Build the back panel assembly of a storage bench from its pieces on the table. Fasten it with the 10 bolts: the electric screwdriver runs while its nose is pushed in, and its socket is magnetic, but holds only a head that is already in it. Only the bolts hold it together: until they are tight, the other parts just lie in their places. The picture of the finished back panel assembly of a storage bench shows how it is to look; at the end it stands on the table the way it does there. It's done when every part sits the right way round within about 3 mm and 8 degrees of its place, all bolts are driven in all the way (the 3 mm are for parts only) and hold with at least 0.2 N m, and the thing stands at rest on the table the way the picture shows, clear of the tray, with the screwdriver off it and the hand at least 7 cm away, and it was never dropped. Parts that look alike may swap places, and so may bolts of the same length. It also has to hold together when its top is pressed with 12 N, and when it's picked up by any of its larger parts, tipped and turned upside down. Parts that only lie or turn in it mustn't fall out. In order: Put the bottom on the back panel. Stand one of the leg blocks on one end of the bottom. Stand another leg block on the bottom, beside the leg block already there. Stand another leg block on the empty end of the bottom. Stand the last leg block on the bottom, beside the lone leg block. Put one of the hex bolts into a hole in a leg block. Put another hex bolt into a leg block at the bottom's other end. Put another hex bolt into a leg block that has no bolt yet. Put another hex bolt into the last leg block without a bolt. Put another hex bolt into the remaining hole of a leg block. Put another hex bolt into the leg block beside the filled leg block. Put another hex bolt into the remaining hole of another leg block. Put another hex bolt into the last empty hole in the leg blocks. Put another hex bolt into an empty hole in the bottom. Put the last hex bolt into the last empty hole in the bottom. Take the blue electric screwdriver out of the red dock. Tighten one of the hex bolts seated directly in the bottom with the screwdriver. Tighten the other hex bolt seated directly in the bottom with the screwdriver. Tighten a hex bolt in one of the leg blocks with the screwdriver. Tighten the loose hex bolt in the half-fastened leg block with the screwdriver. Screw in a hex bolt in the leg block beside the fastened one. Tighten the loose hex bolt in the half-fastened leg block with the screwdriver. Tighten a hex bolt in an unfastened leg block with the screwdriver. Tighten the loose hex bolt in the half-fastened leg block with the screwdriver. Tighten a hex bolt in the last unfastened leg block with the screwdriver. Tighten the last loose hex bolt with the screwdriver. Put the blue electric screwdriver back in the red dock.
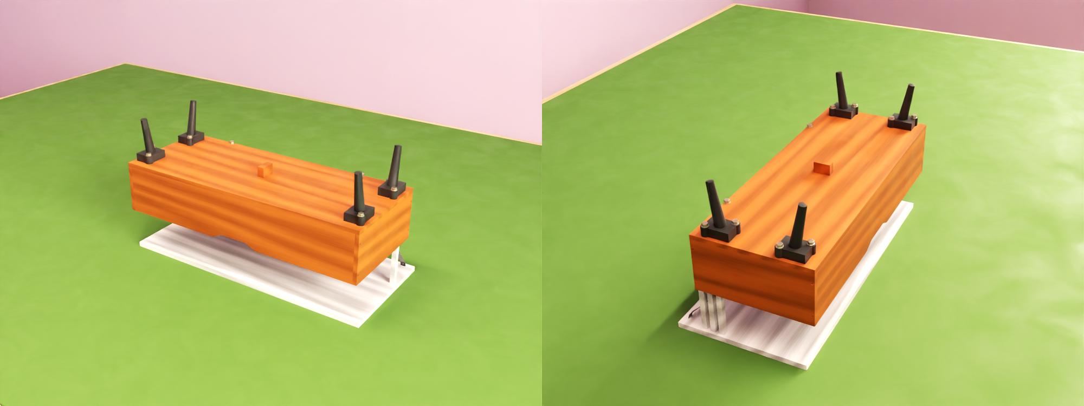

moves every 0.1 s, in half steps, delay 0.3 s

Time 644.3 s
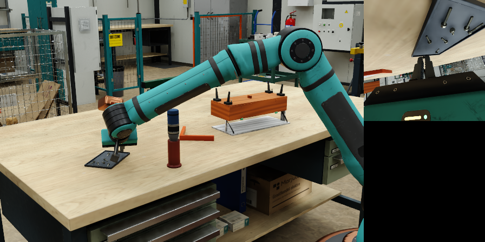C515 R446616603487567573401498484006

R576456582474536521500
R580462581474538521500
R581464576475538523500
R583464576473540525500
R587464575474540527500
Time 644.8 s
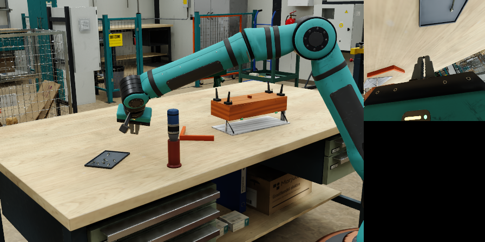C515 R460607619492577563402484507006

R589466574474542527500
R590468572474544527500
R592470570474546529500
R591470566474548529500
R590468562475548531500
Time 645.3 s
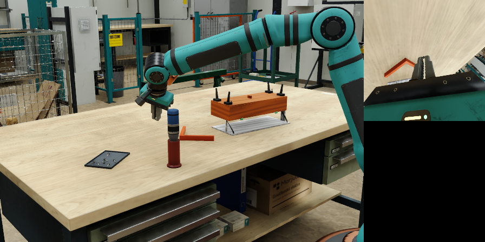C515 R481599638492588546417468546006

R589470560475548531500
R589472558477548531500
R590472554477548531500
R587472550479548530500
R587472548479548530500
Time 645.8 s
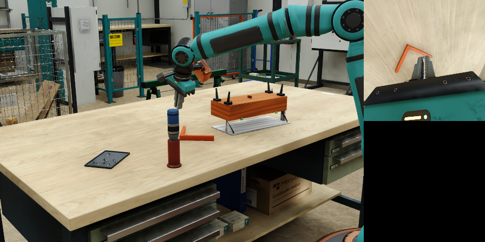C515 R499594651485593533446464576006

R585474549479548532500
R585476549479548532500
R585478549479548532500
R584480547481550532500
R581484543481550532500
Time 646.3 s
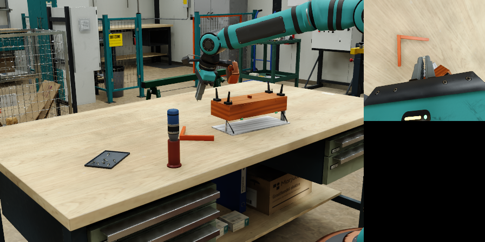C515 R518588662472593524487471595006

R574488541483546531500
R566494539485542529500
R550504535487536524500
R535512530488530519500
R518518522493520514500
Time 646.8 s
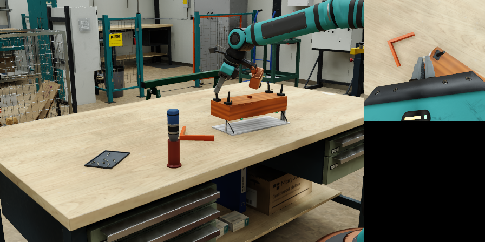C515 R536585673458588523529489595006

R504520516496512507500
R496516507
R495512503
R496506501
hold
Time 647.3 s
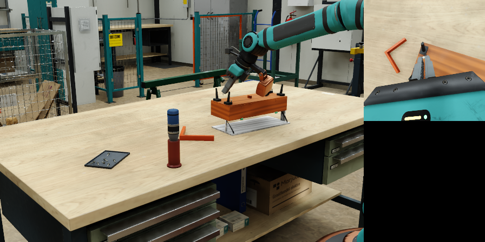C515 R541588679452584526547500588006

hold
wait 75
R500498500
R496500501502500500500
R495502503
R493502504504500499500
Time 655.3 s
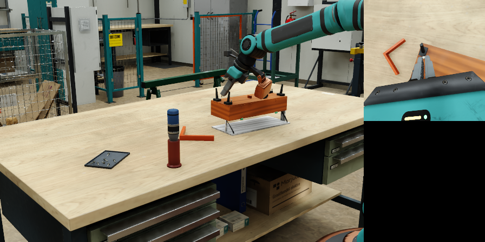C515 R540590679452584526547500588006

R497502503
R498502500
R500504500
hold
hold
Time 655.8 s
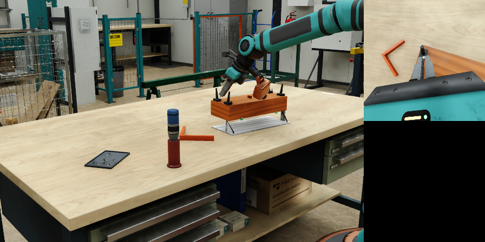C515 R539591680453584527547498588006

R501500498
hold
R500500500
R500498500
hold
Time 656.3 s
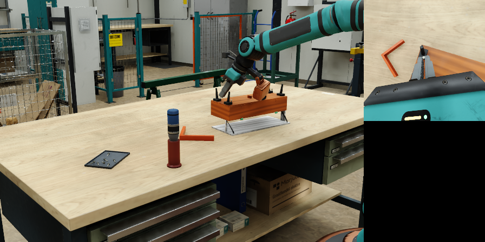C515 R539592680453584527547498588006

R501498498
R503498497
hold
R504498499
hold
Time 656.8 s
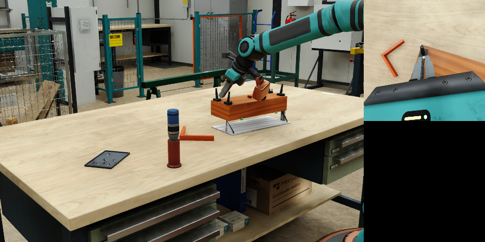C515 R539592680453584527547498588006

R500498500
R500498500
hold
R502500500
hold
